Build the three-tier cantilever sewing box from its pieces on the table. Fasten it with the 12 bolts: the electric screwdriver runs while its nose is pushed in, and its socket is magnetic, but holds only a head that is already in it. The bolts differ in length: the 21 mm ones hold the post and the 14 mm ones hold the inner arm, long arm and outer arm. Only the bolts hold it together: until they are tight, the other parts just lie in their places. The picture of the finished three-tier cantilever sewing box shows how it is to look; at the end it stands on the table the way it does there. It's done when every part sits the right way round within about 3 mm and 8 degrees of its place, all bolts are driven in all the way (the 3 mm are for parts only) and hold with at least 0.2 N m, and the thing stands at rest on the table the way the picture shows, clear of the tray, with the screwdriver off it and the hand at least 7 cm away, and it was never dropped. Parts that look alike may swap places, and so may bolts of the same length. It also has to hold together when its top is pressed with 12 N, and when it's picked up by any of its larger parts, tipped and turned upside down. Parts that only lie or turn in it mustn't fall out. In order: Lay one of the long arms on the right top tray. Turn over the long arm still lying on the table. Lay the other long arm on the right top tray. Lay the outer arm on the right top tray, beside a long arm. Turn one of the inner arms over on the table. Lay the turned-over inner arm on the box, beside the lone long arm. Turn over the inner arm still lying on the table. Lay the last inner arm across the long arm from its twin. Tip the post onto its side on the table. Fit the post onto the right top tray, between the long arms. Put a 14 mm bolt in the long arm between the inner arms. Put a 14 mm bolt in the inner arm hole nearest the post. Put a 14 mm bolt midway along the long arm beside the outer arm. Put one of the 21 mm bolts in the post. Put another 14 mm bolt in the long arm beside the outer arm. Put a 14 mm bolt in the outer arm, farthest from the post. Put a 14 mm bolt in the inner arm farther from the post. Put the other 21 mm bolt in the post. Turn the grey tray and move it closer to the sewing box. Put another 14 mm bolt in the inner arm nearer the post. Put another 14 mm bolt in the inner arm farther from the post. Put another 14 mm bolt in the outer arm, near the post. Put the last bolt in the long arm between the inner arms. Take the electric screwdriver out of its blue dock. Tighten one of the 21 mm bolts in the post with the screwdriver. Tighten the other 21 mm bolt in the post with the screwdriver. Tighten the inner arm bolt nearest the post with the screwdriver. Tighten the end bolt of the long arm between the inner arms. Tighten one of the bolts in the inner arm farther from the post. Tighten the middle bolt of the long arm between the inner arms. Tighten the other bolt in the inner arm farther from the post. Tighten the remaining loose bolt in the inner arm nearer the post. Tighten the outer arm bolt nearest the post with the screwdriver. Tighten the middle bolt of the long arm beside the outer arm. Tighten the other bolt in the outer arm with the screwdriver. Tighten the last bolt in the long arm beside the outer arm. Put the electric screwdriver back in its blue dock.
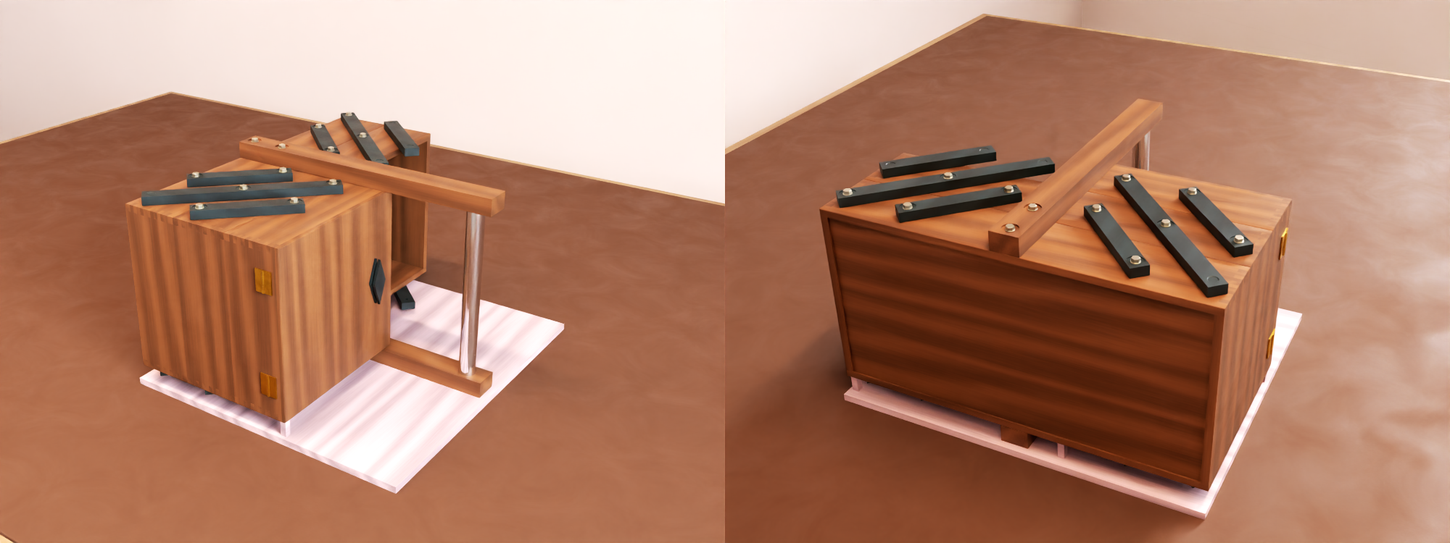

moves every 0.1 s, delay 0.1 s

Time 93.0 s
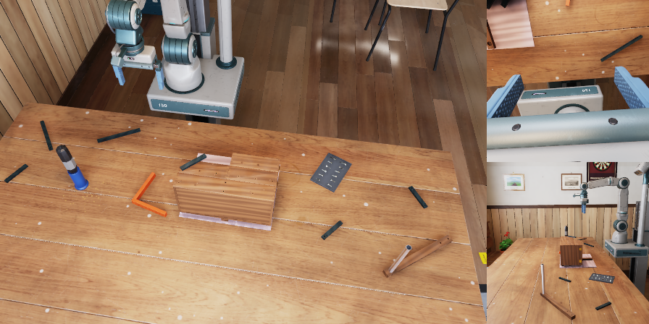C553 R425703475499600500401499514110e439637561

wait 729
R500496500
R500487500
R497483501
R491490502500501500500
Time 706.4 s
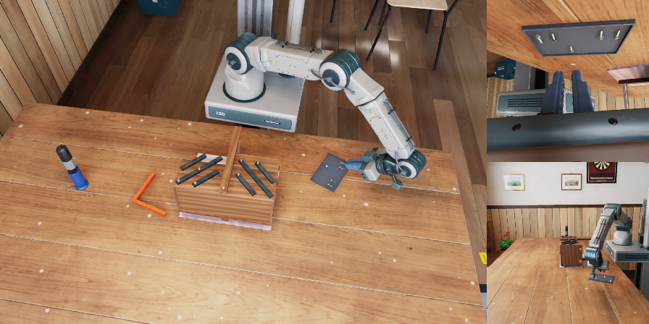C553 R592777460440564549440505420009e570689478

R517520518501502507500
R512517513501501503500
R507513509
R503509506
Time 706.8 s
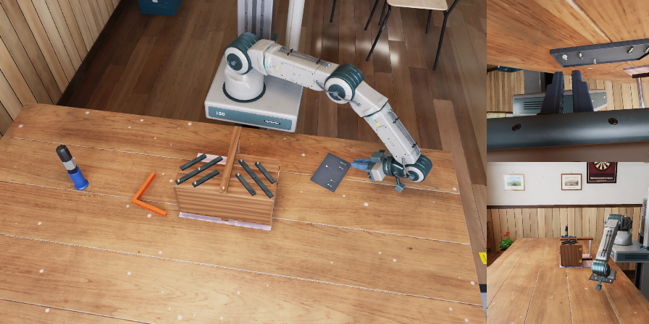C553 R599785466435557551438500421009e576704481

R501504503
hold
hold
hold
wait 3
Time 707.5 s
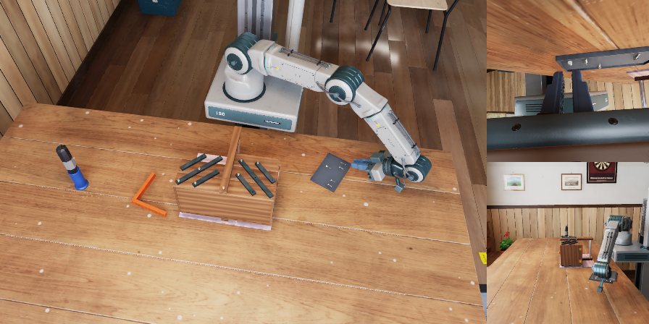C553 R599786467435557551438500421009e577706481

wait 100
R495501503500501500500
R488503508500503500500
R484504511499503500500
R484505511499503500500
R489506508
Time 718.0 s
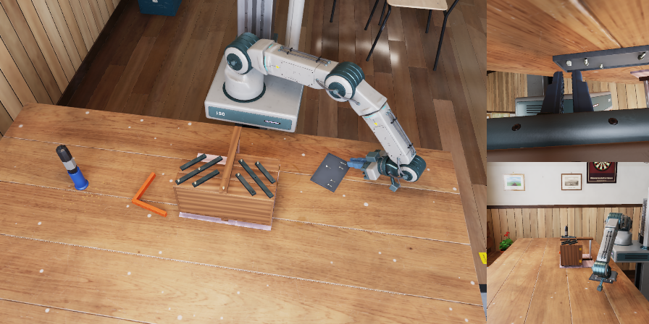C553 R596787470437557552436500423009e576701481

R494508503
R498506499
R497503498
R497501498
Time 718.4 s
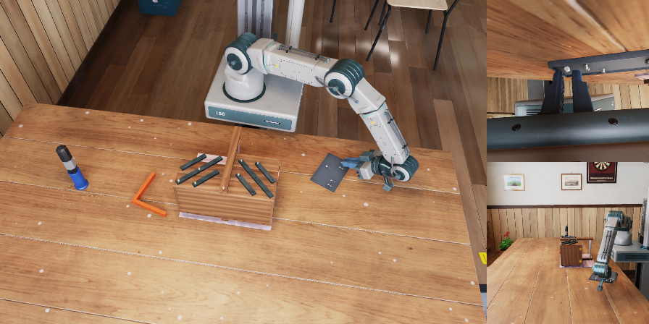C553 R593790472438557553435500424009e576700481

hold
R500502499
R500504500
R500504500
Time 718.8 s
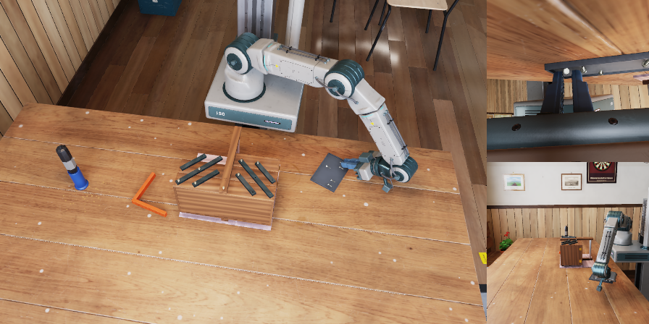C553 R592791471438557553435500424009e575700481

hold
R500502500500501499500
R500502500500501499491
hold
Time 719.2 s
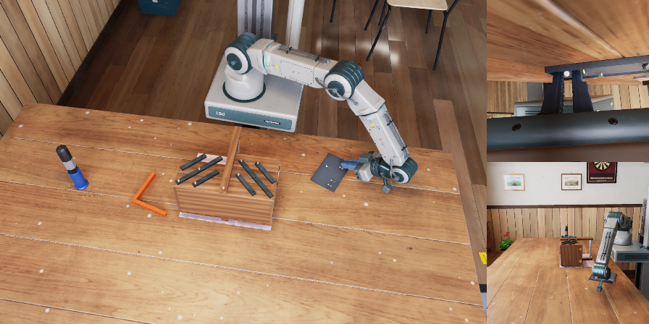C553 R592791471438557553435500424009e575701480

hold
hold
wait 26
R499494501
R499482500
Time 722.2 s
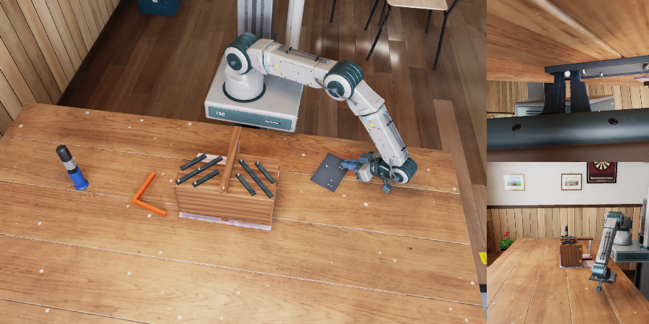C553 R592791471438557554434500424006e575701480

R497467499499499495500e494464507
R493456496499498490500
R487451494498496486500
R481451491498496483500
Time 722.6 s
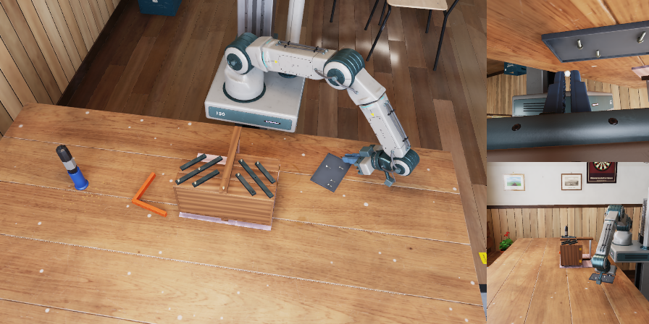C553 R591780471441562552436504424006e572688482

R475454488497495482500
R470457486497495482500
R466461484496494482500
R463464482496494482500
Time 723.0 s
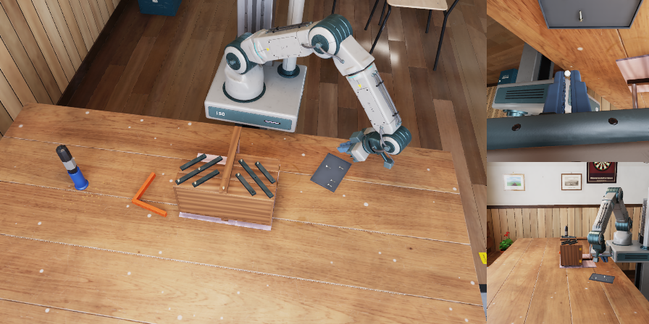C553 R582762466455576546443516419006e557662485

R460467481496494482500
R459470482496494483500
R458473481495494483500
R457475480494493483500
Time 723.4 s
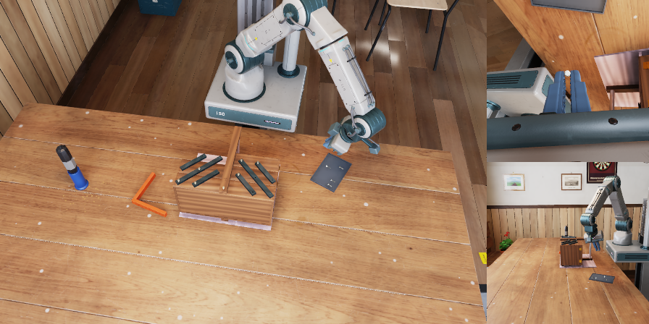C553 R564747458475589538457525413006e532641492

R455477479494493483500
R454479480494493484500
R454481479493493484500
R454482478492493484500
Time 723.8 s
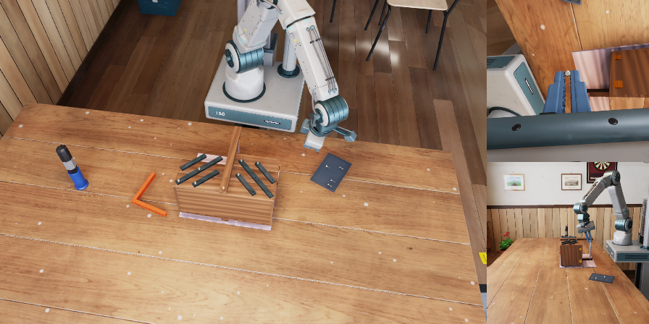C553 R548739450492595530470527408006e520634497

R453483478492493484500
R452485478492493484500
R452488478492492485500
R451491478491492485500
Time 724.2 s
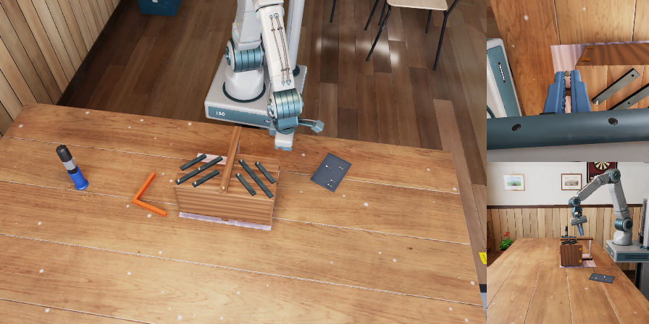C553 R530732441511597520485522403006e507630503

R451493478490493485500
R450495477490493485500
R450498477490493485500e480506485
R451503478490493486500
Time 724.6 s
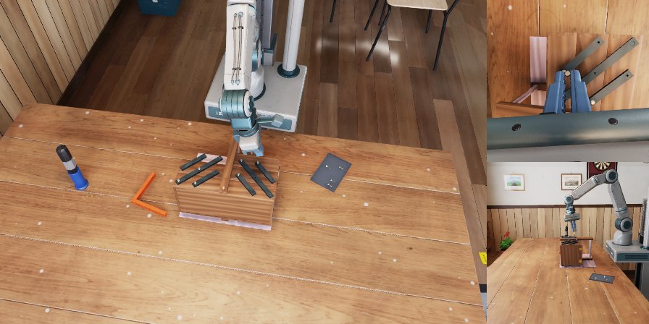C553 R508729431533594509501509400006e496631500

R455508480490494488500
R460512483491495490500
R469516487494497493500
R479519491497498496500
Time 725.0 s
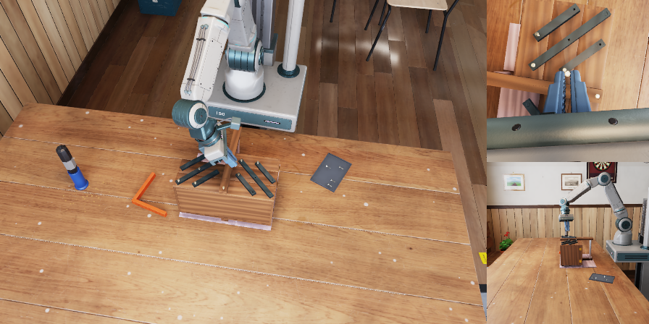C553 R492731423547588502508497400006e489635494

R488519495
R495516498
R498509499
hold
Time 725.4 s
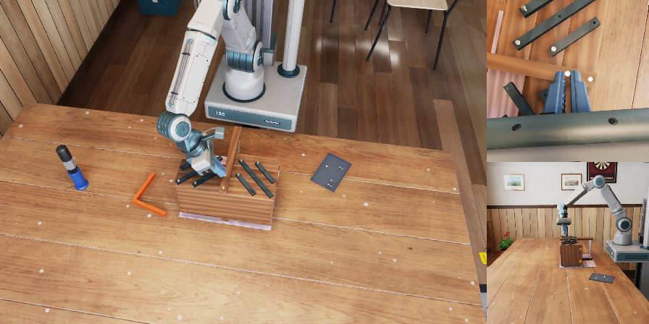C553 R486739421550587500510495401006e484639488

R500500500
hold
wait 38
R500501500
R500504500
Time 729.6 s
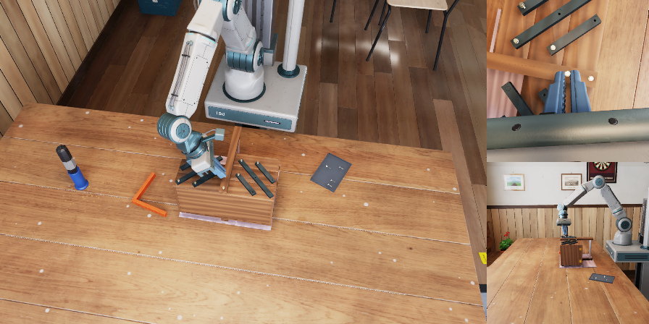C553 R486740421550587500510495401006e484639487

R500507500
R500507499
R500506499
R500504500499500501500
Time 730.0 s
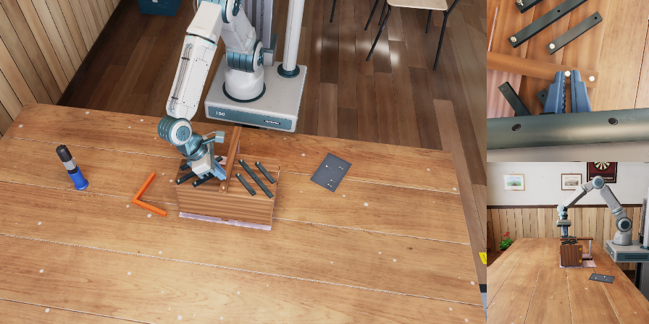C553 R486742420550587500510495401006e484640486

hold
R500500500
hold
R500501500
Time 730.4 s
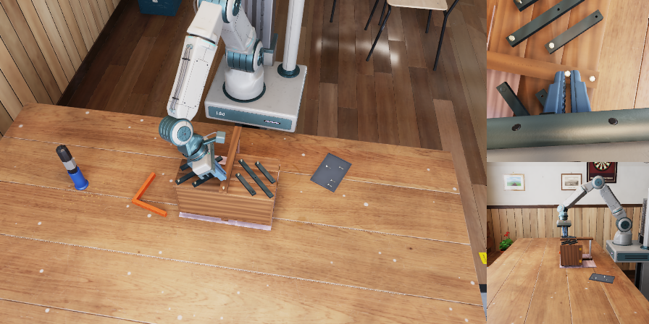C553 R486743420549587499510494401006e484640486

R500501500
R500501500
R499501500
hold
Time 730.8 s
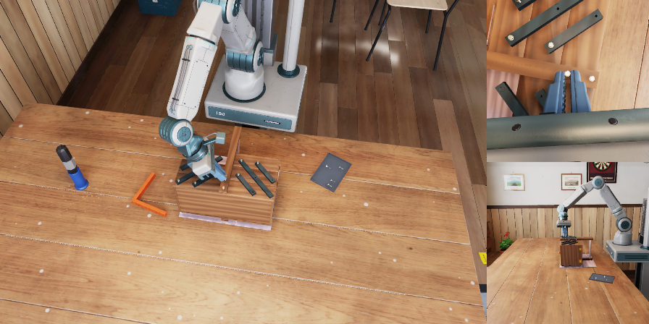C553 R486743420549587500510494401006e484640486

R500501500
R500502500
hold
hold
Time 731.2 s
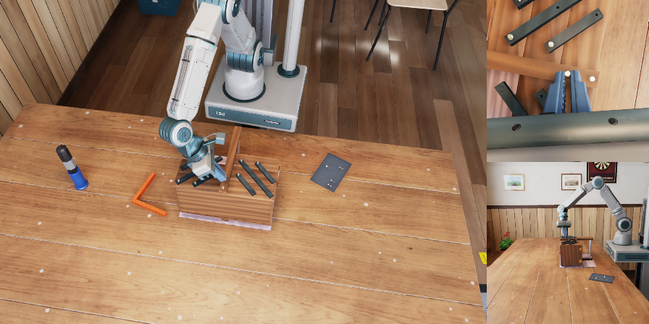C553 R486744420549587500510494401006e484640486

hold
hold
hold
hold
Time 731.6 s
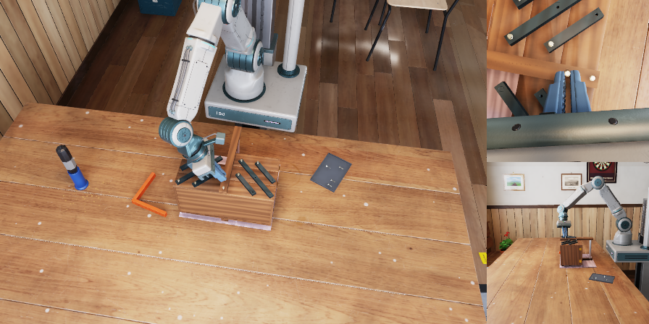C553 R486744420549587500510494401006e484640486

R500501500
R500503500
R500504500
R499504500
R499503501
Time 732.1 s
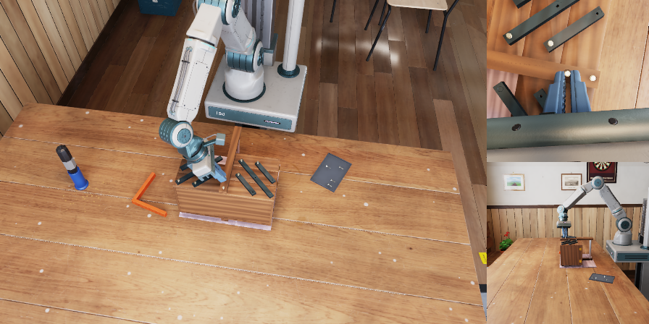C553 R486745420549587500510494401006e483640485

hold
R500500500
hold
hold
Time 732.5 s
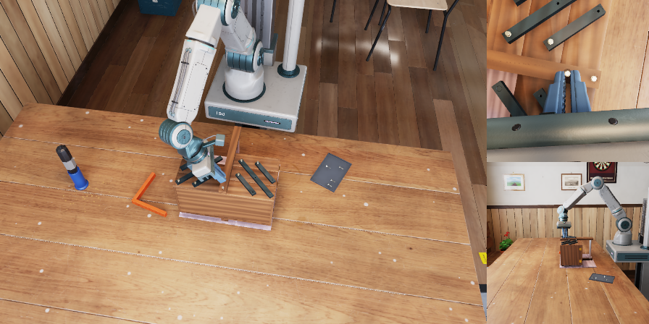C553 R485746421549587499510494401006e483641485

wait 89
R500500500500500500514
R500500500500500500507
hold
hold
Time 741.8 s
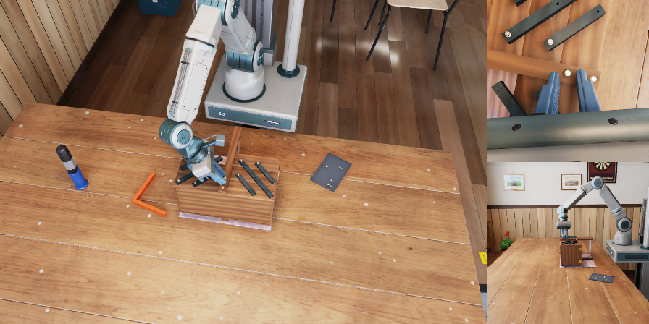C553 R485745420549587500510494401013e483641485

hold
hold
hold
R500493501
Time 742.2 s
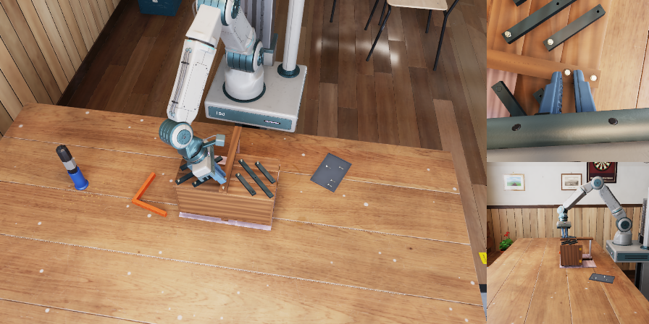C553 R485745420549587500510494401013e483641485

R501483501
R509477504500499500500
R520478508499497502510
R534484513497494504500
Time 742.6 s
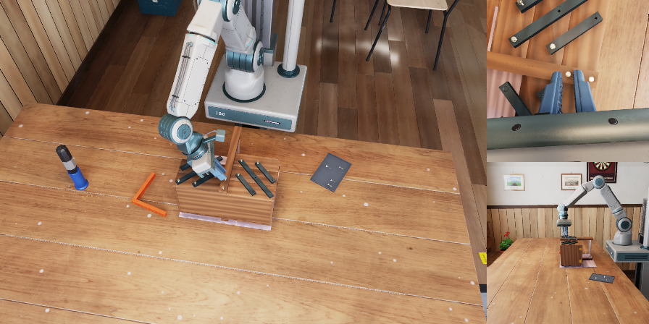C553 R486740421549587500510494401013e485638488

R545490518496491506514
R551496522495490507500
R552500523495489507515
R552503524495489507500
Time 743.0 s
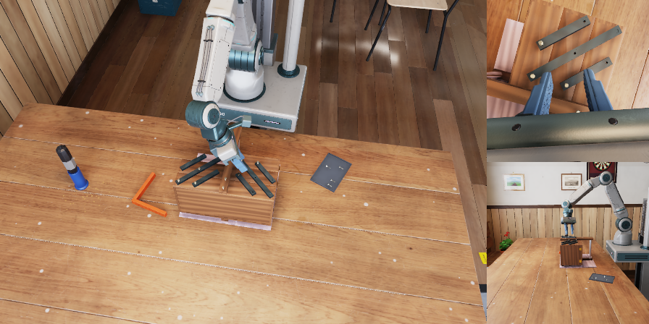C553 R505736429541591500523489403050e495631501

R551506522496489507514
R551508522496488507500
R551509522497488507514
R551511522497488507500
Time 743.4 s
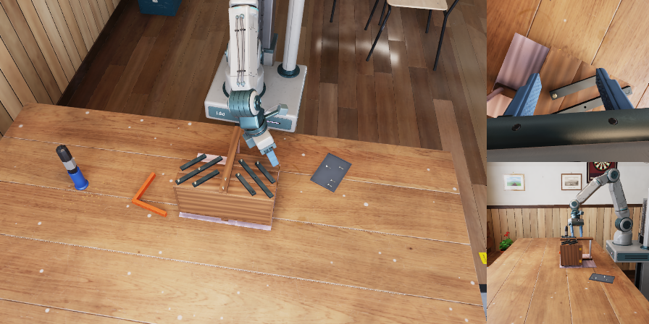C553 R523738437533594500538487408066e500628507

R550514522497489507514
R549517521497488507500
R548520521497488507516
R548523520498488507500e526506489
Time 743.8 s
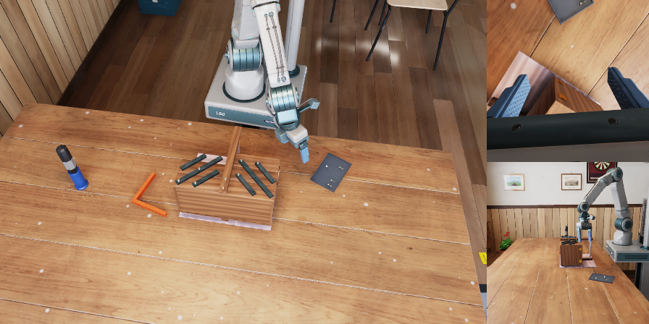C553 R543743446523597500554487417094e506628508

R547526520498488507500
R545529519498488507500
R541533518498488507500
R538537516499488507500
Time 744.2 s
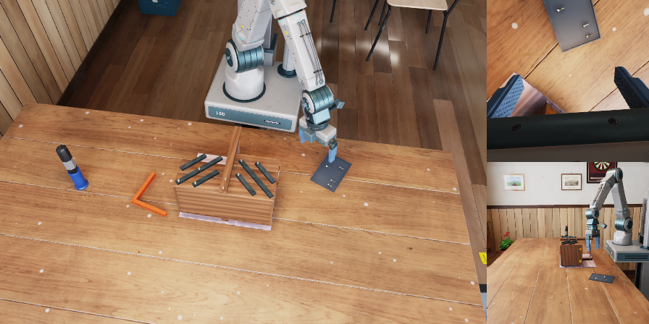C553 R562754455513599500568491427110e518631503

R535541514499488507500
R528542511500490506500
R520542509500491505500
R512537506500493504500
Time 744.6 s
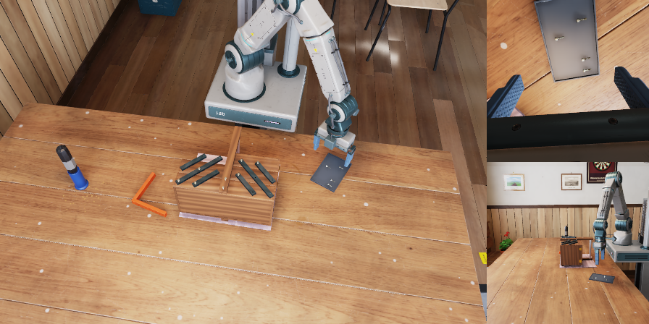C553 R576770460503600501580498440110e534640495

R507532503499496502500
R503524502
R501517501
R501509500
